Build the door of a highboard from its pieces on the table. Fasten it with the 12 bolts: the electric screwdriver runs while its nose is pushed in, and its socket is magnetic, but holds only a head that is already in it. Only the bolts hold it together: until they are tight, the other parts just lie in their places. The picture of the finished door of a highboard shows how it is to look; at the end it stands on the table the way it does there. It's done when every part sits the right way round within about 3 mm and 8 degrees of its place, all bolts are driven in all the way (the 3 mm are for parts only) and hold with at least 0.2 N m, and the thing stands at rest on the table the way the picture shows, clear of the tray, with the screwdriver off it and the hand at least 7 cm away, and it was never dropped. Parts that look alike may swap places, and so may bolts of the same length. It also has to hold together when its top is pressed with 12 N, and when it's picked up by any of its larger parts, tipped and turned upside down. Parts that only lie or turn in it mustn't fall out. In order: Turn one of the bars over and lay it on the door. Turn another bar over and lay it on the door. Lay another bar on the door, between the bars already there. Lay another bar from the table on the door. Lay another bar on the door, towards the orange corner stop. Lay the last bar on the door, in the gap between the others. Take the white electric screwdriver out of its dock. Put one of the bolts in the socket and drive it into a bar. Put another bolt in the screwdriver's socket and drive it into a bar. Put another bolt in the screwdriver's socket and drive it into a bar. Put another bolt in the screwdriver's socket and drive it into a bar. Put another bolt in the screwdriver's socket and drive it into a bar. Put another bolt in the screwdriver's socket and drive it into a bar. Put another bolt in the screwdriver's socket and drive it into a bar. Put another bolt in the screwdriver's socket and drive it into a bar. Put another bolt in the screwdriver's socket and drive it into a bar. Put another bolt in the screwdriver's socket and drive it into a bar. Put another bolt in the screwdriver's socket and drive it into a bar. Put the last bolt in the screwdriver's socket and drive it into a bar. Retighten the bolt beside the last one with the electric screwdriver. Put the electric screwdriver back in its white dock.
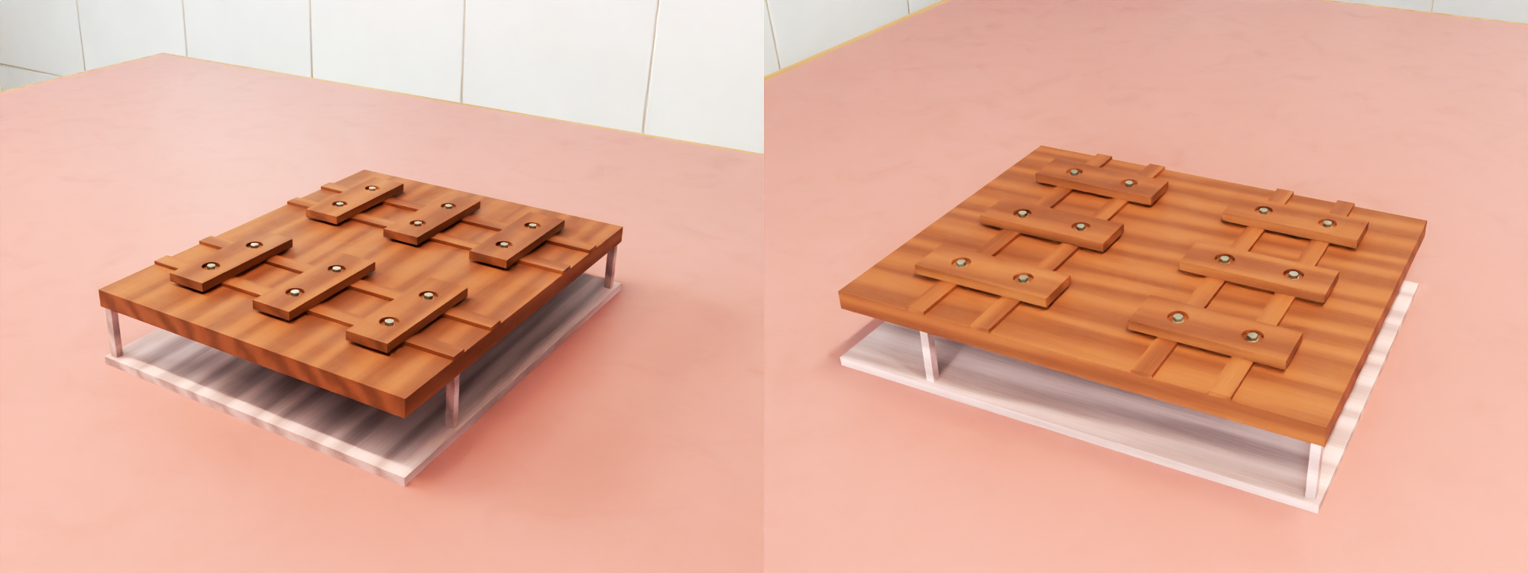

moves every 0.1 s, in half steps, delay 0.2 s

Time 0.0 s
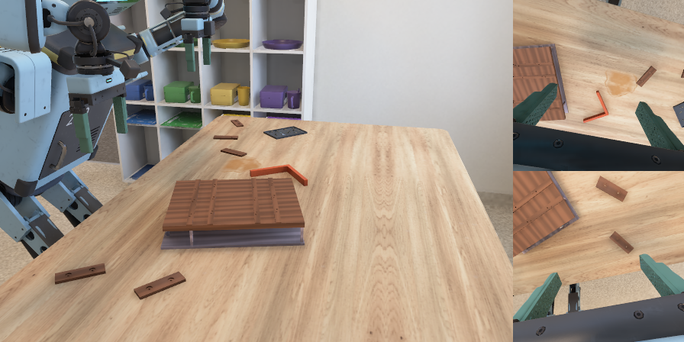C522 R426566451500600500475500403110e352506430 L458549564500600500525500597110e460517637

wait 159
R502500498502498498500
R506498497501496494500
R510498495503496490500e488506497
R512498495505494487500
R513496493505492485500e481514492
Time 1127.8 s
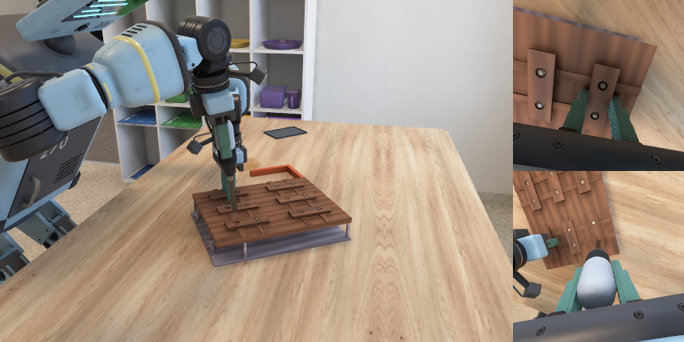C522 R482572452511598516529512405036e417541400 L481617496501600499468501595029e471552573

hold
hold
hold
hold
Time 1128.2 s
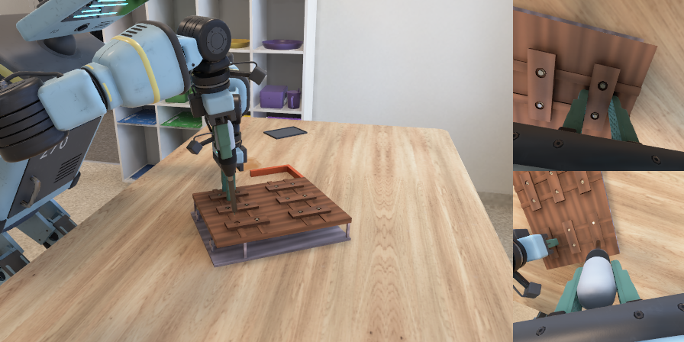C522 R482572452511598516529512405036e417541400 L481617496501600499468501595029e471552573

hold
hold
hold
hold
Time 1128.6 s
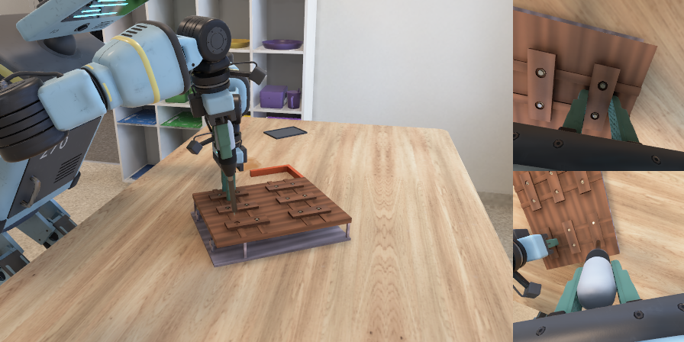C522 R482572452511598516529512405036e417541400 L481617496501600499468501595029e471552573

hold
hold
hold
hold
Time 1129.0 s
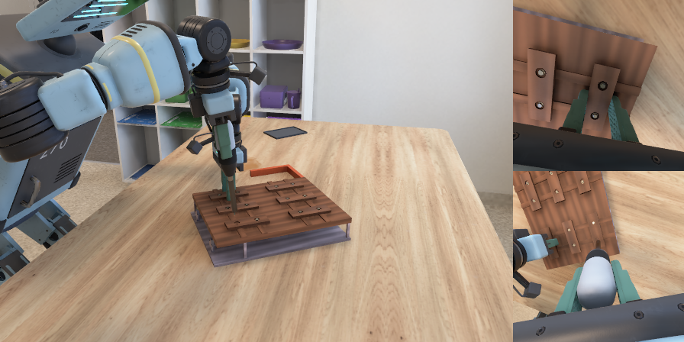C522 R482572452511598516529512405036e417541400 L481617496501600499468501595029e471552573

hold
hold
hold
hold
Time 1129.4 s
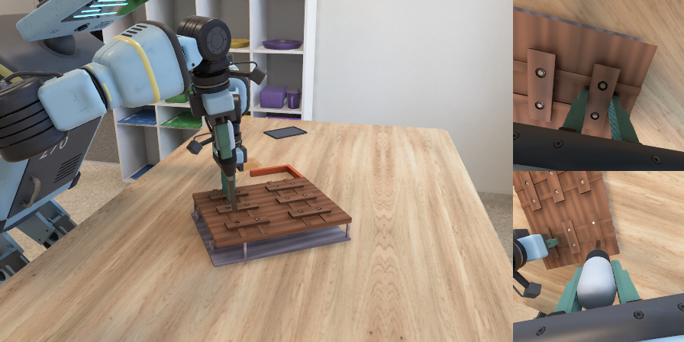C522 R482572452511598516529512405036e417541400 L481617496500600499468501595029e471552573

hold
hold
hold
hold
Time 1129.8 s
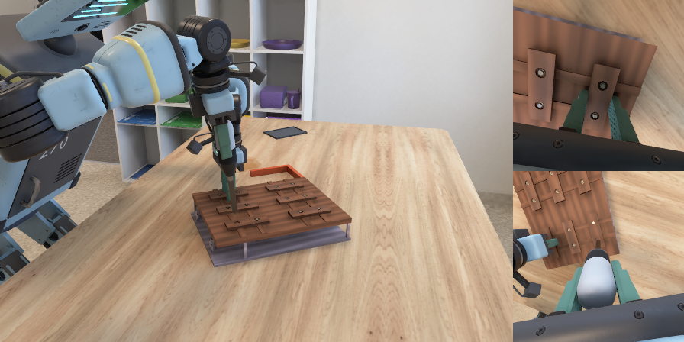C522 R482572452511598516529512405036e417541400 L481617496500600499468501595029e471552573

hold
hold
hold
hold
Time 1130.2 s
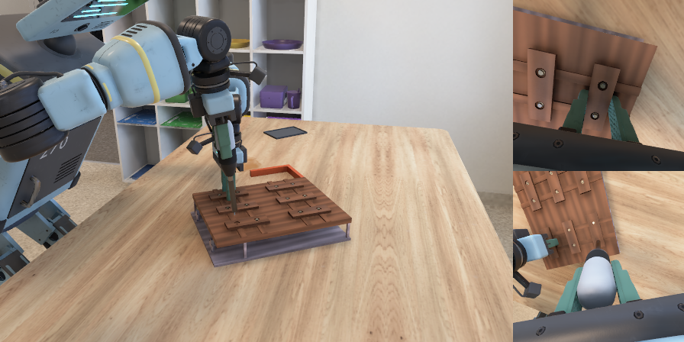C522 R482572452511598516529512405036e417541400 L481617496500600499468501595029e471552573

hold
hold
hold
hold
hold
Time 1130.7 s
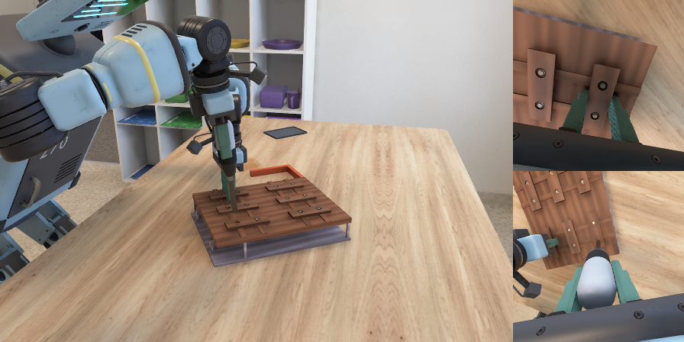C522 R482572452511598516529512405036e417541400 L481617496500600499468501595029e471552573

hold
hold
hold
hold
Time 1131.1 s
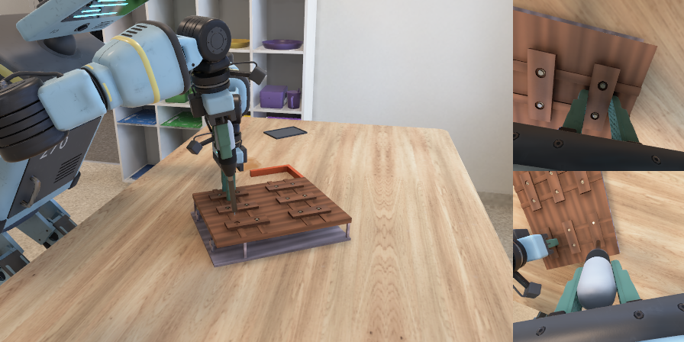C522 R482572452511598516529512405036e417541400 L481617496500600499468501595029e471552573

hold
hold
hold
hold
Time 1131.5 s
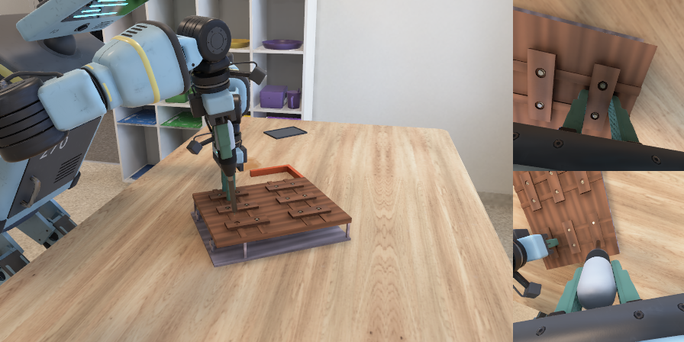C522 R482572452511598516529512405036e417541400 L481617496500600499468501595029e471552573

hold
hold
hold
hold
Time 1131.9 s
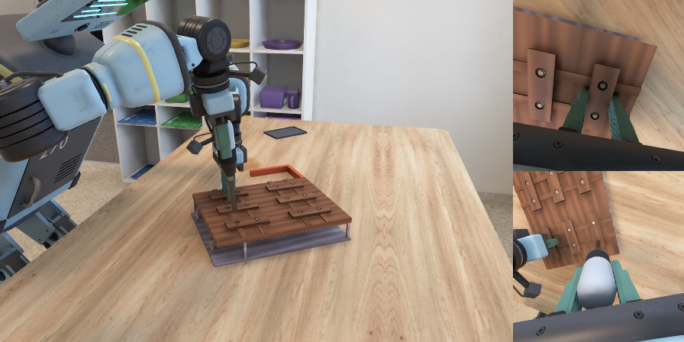C522 R482572452511598516529512405036e417541400 L481617496500600499468501595029e471552573

hold
L500516498
L502510498
L502502498498502500521
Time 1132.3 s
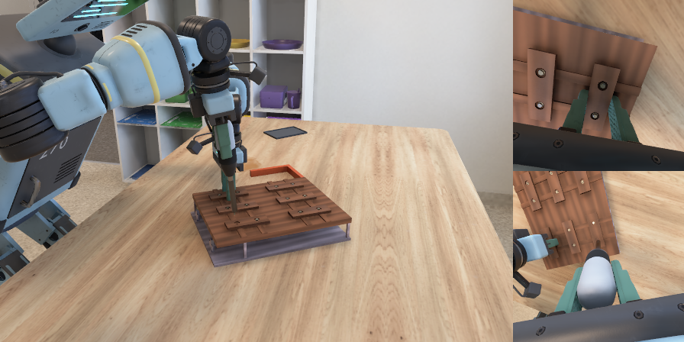C522 R482572452511598516529512405036e417541400 L481617496500600499468501595029e471552573

L502500498
hold
hold
hold
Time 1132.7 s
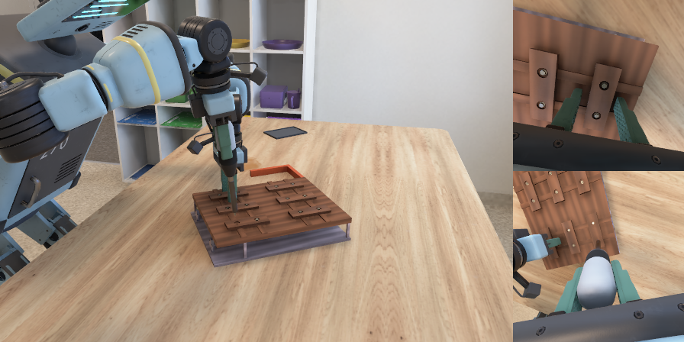C522 R483572451511598516529512405036e417541400 L481617496500600499469501595050e471552573

L500488500
L500476500498500500500
L502464502492496503500
L505462508486490505500
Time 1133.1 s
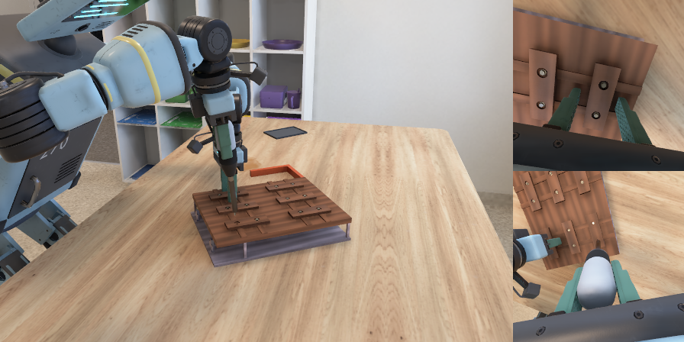C522 R483572451511598516529512405036e417541400 L481615496500600498469502595050e471551573

L511466513473482513500
L516472520460474520500
L521474526453468529500
L523470528447466534500
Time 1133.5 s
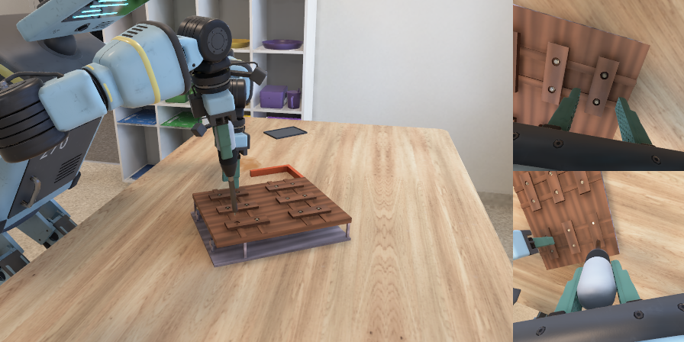C522 R483572451511598516529512405036e416541400 L483607498495598482459514590050e470553586

L525468530448466538500e474546595
L525466530450470541500
L523466524450472545500
R500498500 L520470516451474549500
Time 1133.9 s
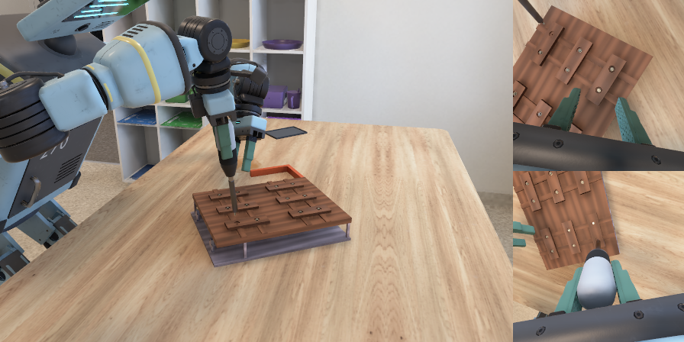C522 R483572452511598516529512405036e416540400 L488601504480580443432530567050e465563607

R500486502500506502500 L514472501451480551500
R500474504500512502500 L510476483453484553500
R501468506498516502500 L505480467457488553500
R501464508498518504500 L498484460461492548500
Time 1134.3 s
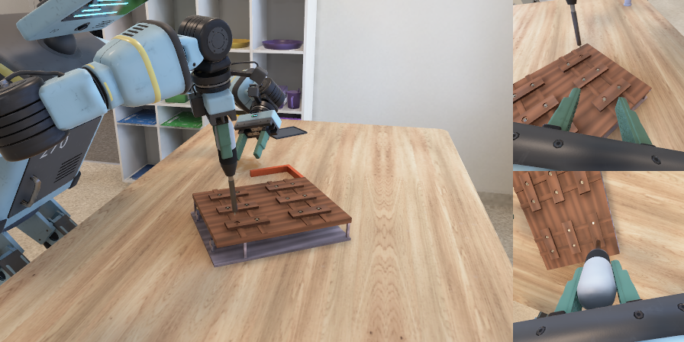C522 R483570452510598516526513404036e417539401 L492594506470544415412521542050e460576612

R503462514499518506500 L496490464471494535500e496544476
R504464520499520506500 L498496476482498522500
R503470530498524504500 L497498488491500511500
R504476538498524504500
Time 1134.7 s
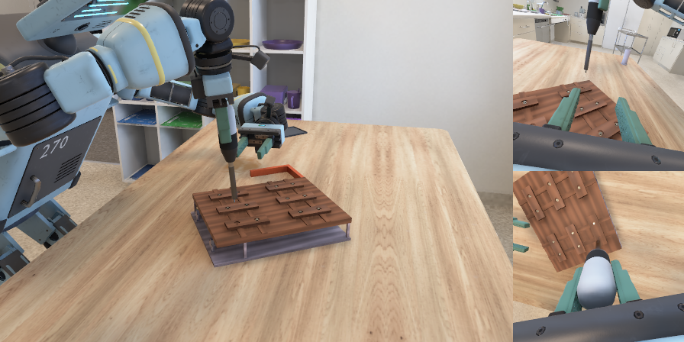C522 R483563454508599513512512401036e420534406 L492591499467511406406502533050e459586607

R506480544496524504500e518474540
R507484546496522504500
R507484546498522504500
R506486544498522504500
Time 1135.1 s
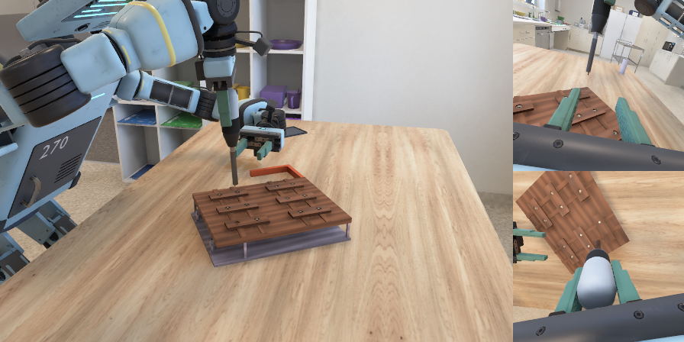C522 R484558463507599509493510401036e423529414 L492590498467508406406500533050e459587607

R508484543496524504500
R509484545496524504500 L500500500
R507484546498522504500
R506484544498522504500
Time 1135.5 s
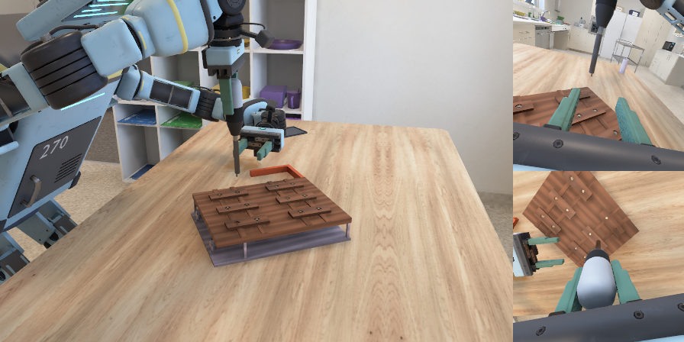C522 R486555472505600506475507403036e427526425 L492591498467508406406500533050e459587607

R506484544496522502500
R507484546496522502500
R507484546496524502500
R506484544496522502500
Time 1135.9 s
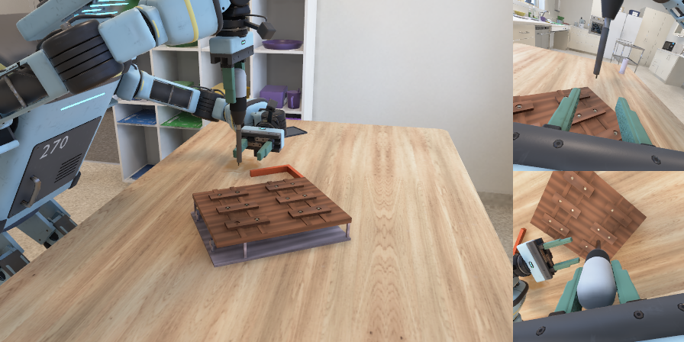C522 R488552482503600503459504409036e430523437 L492591498467508406406500533050e459587607

R504488538496518502500
R503490528498514502500
R502494516498508500500
R500496504
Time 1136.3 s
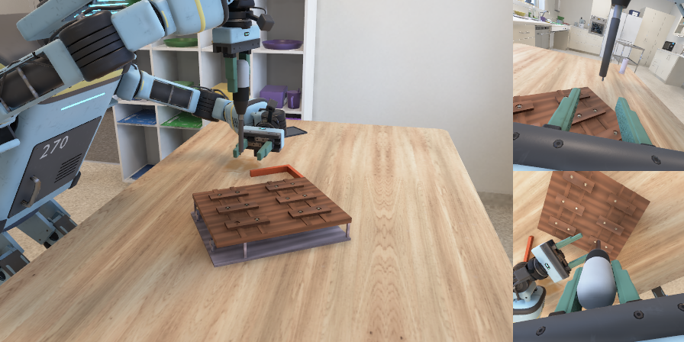C522 R489549491500600500445501416036e431521448 L492591498467508406406500533050e459587607

hold
hold
hold
hold
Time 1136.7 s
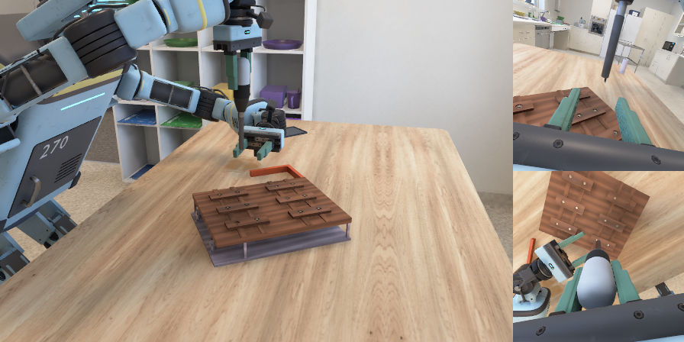C522 R489549492500600500443500418036e431520449 L492591498467508406406500533050e459587607

hold
R500498500
hold
hold
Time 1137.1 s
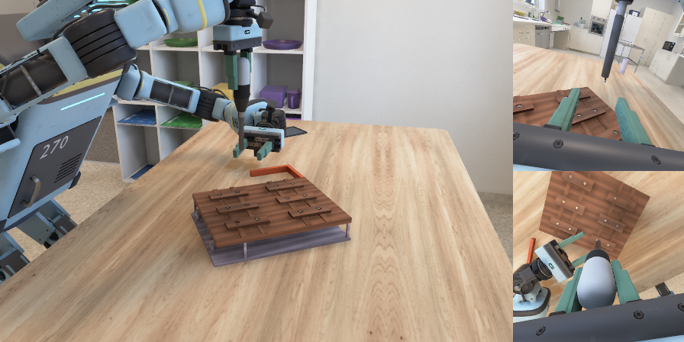C522 R489549492500600500443500418036e431520449 L492591498467508406406500533050e459587607

hold
hold
hold
hold
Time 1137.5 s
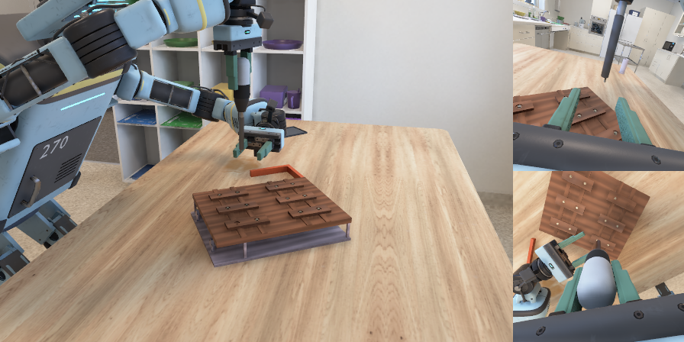C522 R489549492500600500443500418036e431520449 L492591498467508406406500533050e459587607

hold
hold
hold
hold
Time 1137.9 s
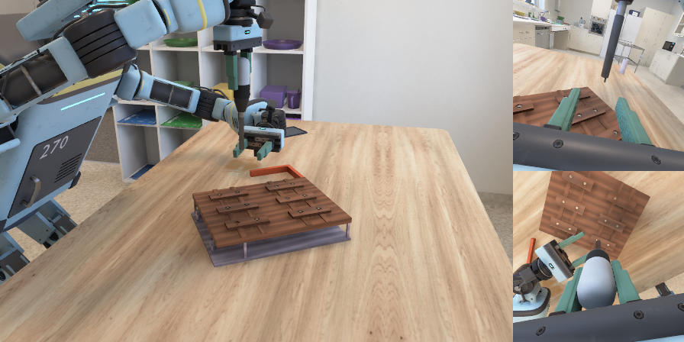C522 R489549493500600500443500418036e431520449 L492591498467508406406500533050e459587607

hold
hold
hold
hold
hold
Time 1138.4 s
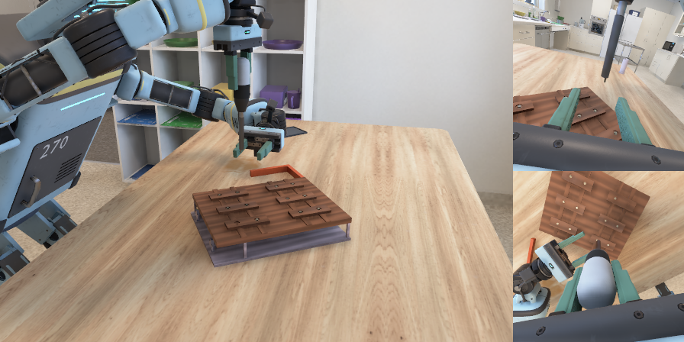C522 R489549493500600500443500418036e431520449 L492591498467508406406500533050e459587607

hold
hold
hold
hold
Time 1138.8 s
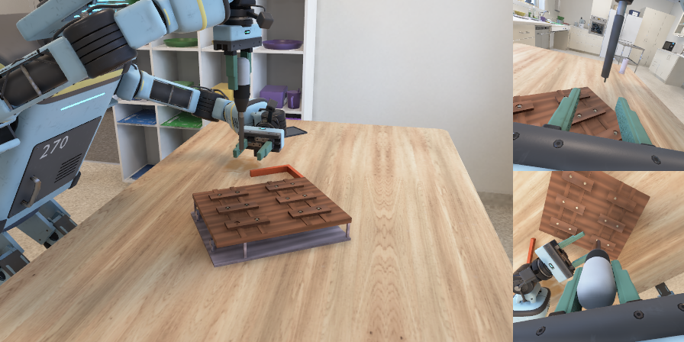C522 R489549493500600500443500418036e431520449 L492591498467508406406500533050e459587607

hold
hold
hold
hold
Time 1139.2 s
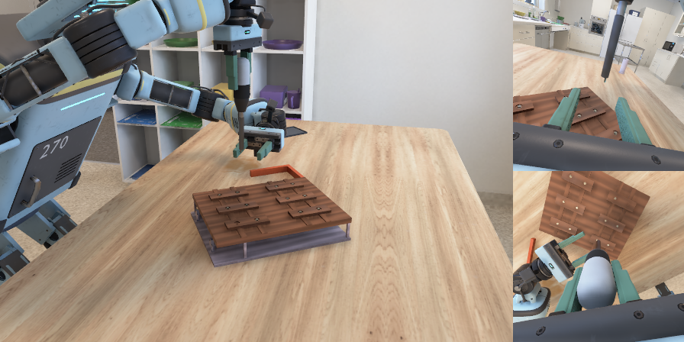C522 R489549492500600500443500418036e431520449 L492591498467508406406500533050e459587607

hold
hold
hold
hold
